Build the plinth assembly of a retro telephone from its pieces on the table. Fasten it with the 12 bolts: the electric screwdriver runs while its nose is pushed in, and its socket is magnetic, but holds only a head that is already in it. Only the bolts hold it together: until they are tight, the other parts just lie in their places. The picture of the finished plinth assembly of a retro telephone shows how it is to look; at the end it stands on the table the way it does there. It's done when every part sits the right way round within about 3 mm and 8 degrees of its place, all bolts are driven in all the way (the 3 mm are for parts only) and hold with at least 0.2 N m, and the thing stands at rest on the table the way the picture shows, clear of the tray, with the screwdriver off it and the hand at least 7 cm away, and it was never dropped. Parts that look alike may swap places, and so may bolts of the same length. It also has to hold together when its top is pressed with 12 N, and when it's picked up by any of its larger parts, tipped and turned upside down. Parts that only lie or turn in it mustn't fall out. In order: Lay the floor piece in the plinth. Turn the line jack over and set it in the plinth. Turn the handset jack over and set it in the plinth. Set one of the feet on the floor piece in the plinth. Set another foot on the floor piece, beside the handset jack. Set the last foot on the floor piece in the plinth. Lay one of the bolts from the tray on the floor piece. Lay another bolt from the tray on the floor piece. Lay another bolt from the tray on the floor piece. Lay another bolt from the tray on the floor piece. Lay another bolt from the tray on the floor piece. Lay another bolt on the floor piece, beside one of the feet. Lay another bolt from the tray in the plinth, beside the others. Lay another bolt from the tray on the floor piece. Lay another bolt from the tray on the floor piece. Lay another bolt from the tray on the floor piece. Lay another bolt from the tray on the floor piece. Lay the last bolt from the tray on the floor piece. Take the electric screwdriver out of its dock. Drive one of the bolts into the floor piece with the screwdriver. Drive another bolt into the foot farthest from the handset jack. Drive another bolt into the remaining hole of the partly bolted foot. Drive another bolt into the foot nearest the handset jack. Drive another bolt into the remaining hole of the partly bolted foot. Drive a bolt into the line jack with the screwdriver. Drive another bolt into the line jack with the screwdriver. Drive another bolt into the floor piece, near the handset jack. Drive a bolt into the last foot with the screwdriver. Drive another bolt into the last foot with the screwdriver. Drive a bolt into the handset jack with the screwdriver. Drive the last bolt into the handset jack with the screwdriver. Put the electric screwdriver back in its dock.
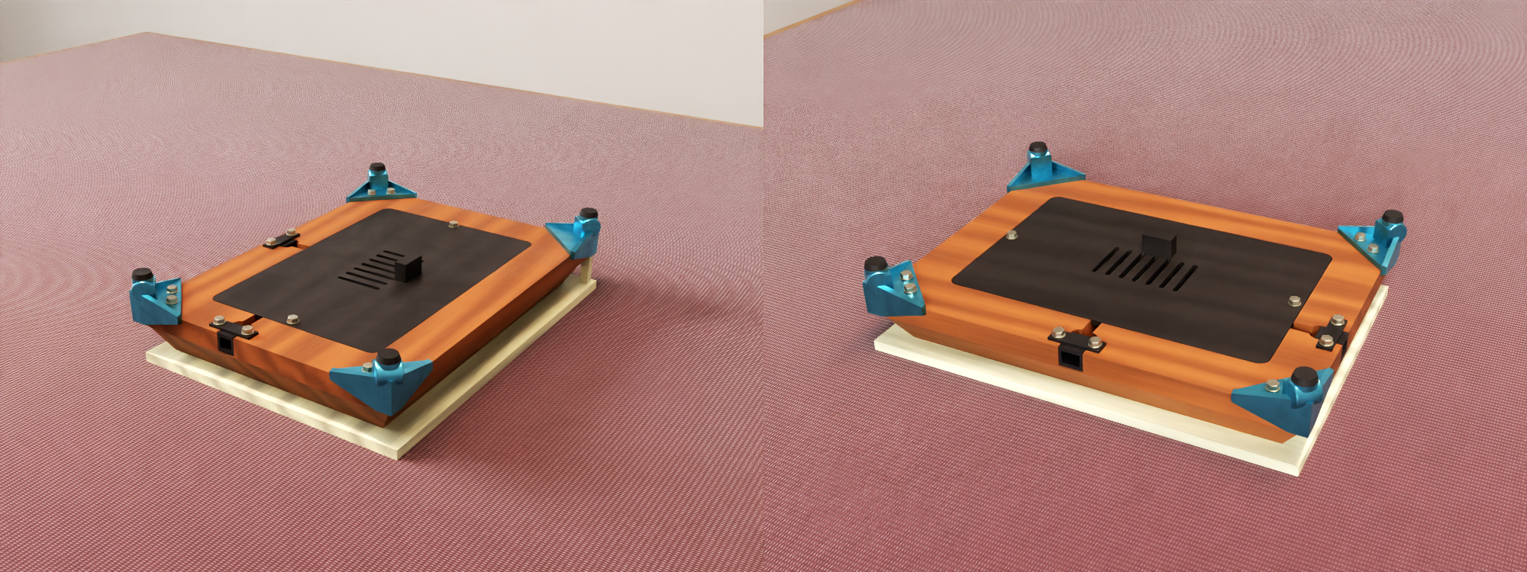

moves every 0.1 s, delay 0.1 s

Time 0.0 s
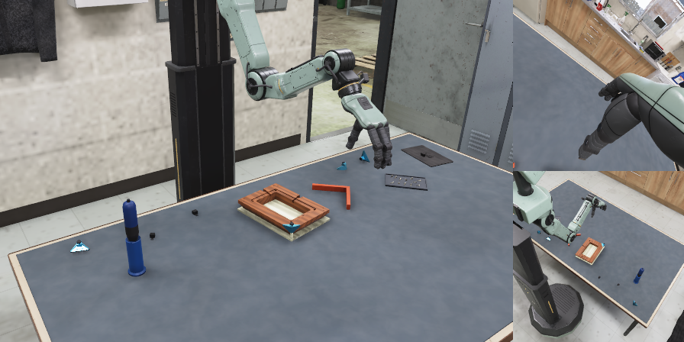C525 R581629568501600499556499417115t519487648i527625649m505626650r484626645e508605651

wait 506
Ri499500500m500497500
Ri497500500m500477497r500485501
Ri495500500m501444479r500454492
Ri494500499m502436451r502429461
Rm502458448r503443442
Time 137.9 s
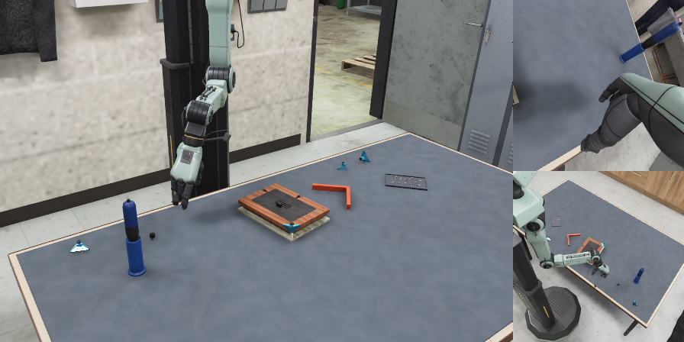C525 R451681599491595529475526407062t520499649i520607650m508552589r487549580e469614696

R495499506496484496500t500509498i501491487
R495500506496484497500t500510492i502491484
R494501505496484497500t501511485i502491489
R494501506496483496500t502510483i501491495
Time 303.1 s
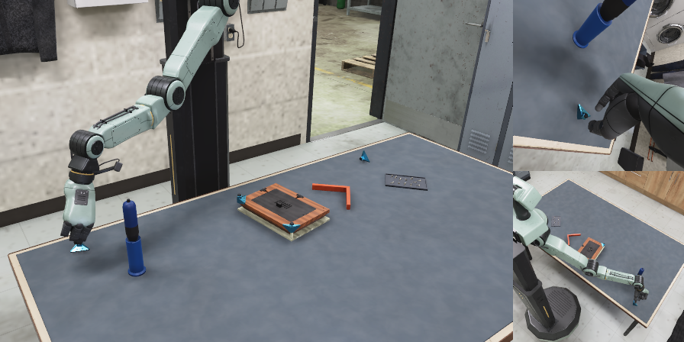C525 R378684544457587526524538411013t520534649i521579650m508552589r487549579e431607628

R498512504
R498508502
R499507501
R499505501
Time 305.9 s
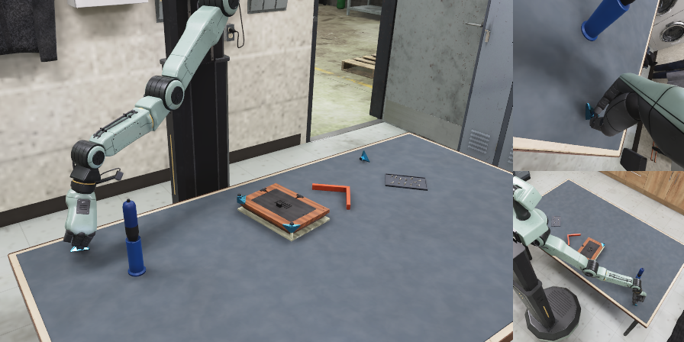C525 R377691546457587526524539411001t520541648i522569650m508553577r487550569e430607628

R504485502t500506498i501495499
R509485505t500501500
R515486509499501500500t500501500i500498500
R499501500500500500500
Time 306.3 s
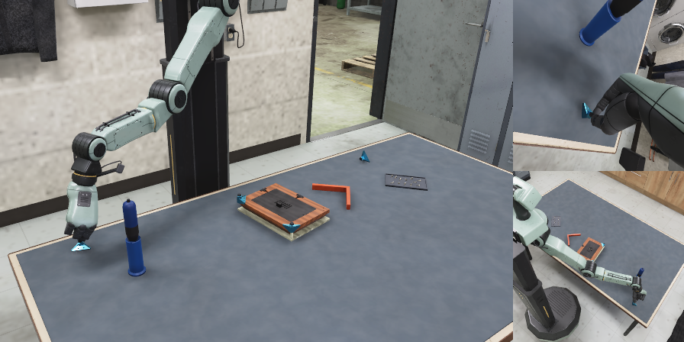C525 R379685547457587526524538411000t520547647i523564649m508554576r487552568e433612631

Rt500502499i500497499
Rt500503499
hold
hold
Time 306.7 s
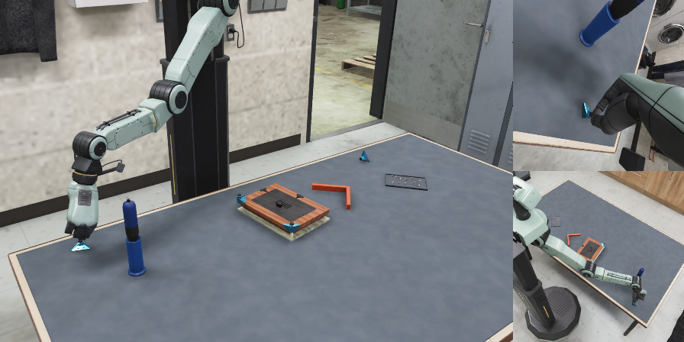C525 R379685547458587526524538411000t520547647i522563648m508554576r487552568e432611631

hold
hold
hold
hold
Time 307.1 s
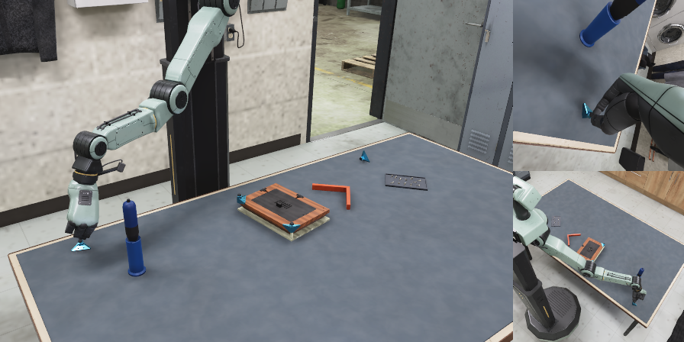C525 R379685547457587526524538411000t520547647i522563648m508554576r487552568e432611631

hold
hold
hold
hold
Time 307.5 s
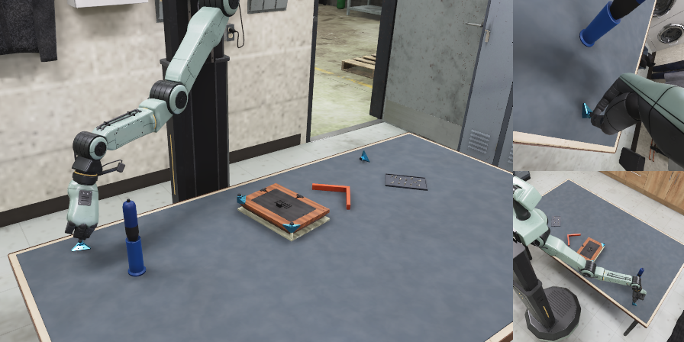C525 R379685547457587526524538411000t520547647i522563648m508554576r487552568e432611631

hold
hold
hold
hold
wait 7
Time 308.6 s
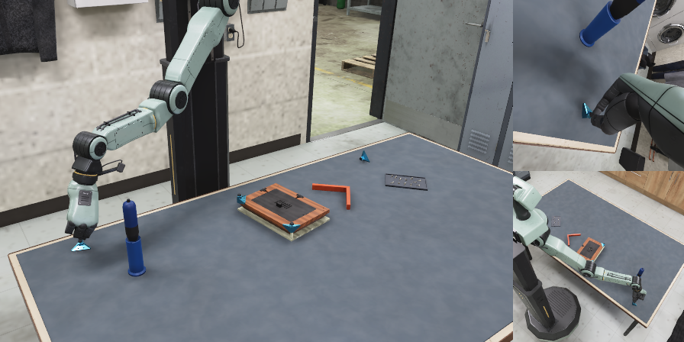C525 R379685547457587526524538411000t520547647i522563648m508554576r487552568e432611631

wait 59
R500500500499504500500t500499500i500501500m500500502r500499502
R499499500497509500500t500492501i499509501m500500505r500498506
R499498500495513500500t499487502i498514502m500499511r500497510
R499497500494516500500i498513501m500499507r500499507
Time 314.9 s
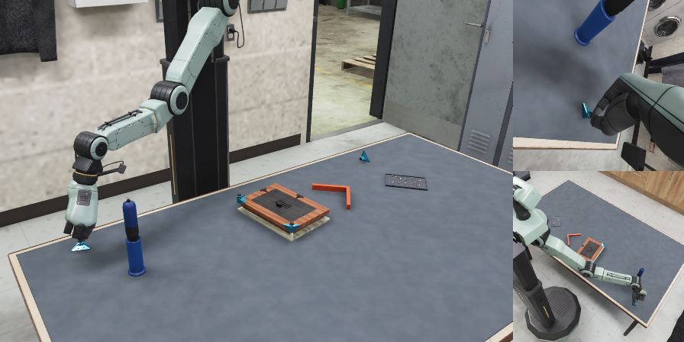C525 R379685547460588527516536408000t520542648i522569649m508553580r487550572e433612632

R499497501494517500500m500500503r500499506
R499498501494517500500m500500503
R498498501494517500500
R498498501495518499500
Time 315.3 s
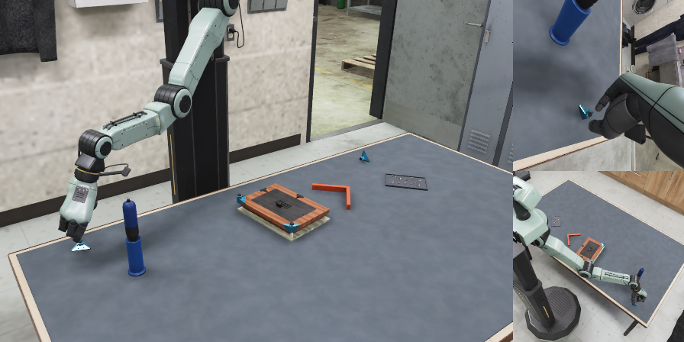C525 R379684547468590528491527404012t519534649i520579650m508552587r487549580e435616635

R498497501495518500500m500500502
R498497501494517500500
R499498502494517500500
R499498502494517500500
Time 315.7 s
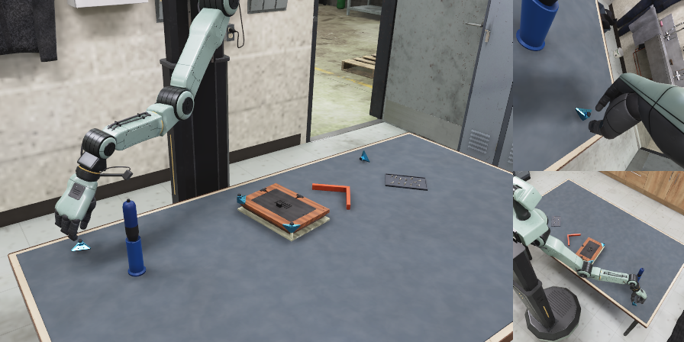C525 R378683548477593528466519408013t519534649i520579650m508552589r487549580e436618636

R499498501494517500500
R498498501495517500500
R498497502495517500500
R498497502494518500500
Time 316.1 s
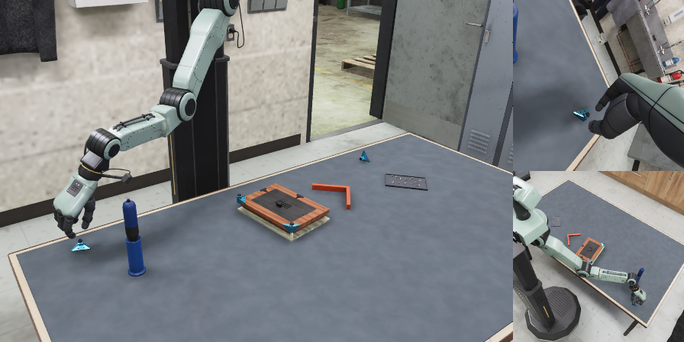C525 R377682548484596525443511419013t519534649i520579650m508552589r487549580e438620637

R499498502494518500500
R499498501495517500500
R499498501495517500500
R499498502494517500500
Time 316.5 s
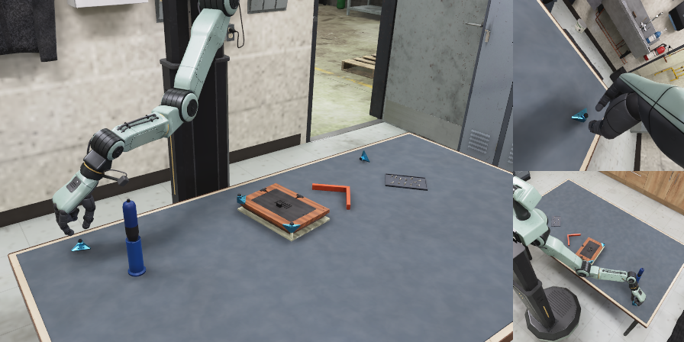C525 R377681548490598519423505437013t519534649i520579650m508552589r487549580e440620638

R499498502494517500500
R499497502495517500500
R499497502495517500500
R499499502495517500500
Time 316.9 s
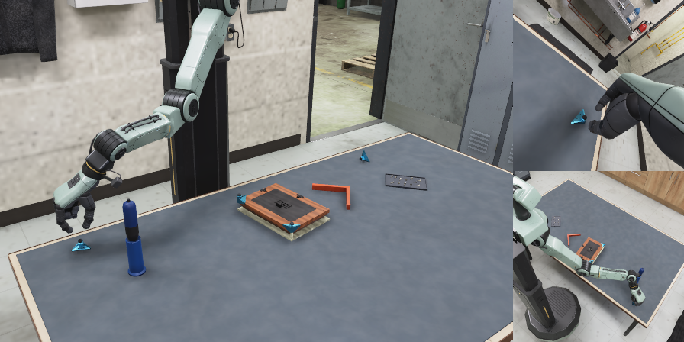C525 R376680549495599512409500459013t519534649i520579650m508552589r487549580e441620637

R499499501495514500500
R500498501497510500500
R500499501499506500500
hold
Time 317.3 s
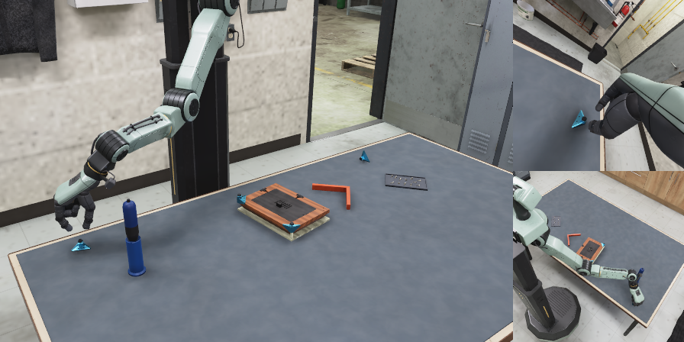C525 R376680549497600507403499477013t519534649i520579650m508552589r487549580e441619636

R500500500500500500500
hold
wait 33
R500503500
R501510499
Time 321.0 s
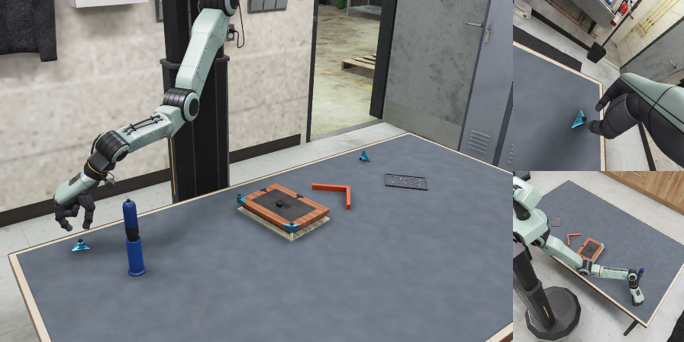C525 R376680549497600507402499478013t519534649i520579650m508552589r487549580e441619635

R502516498500499500500
R502517497499498500500
R501515498
R500511500
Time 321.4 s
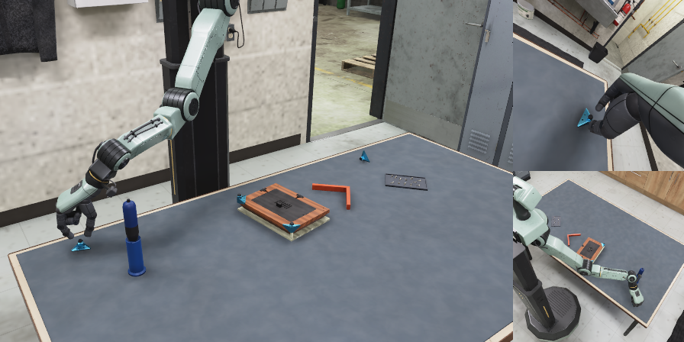C525 R376687548497600506403499476013t519534649i520579650m508552589r487549580e441619635

R500508500
R500507500
R500506501
R500503501
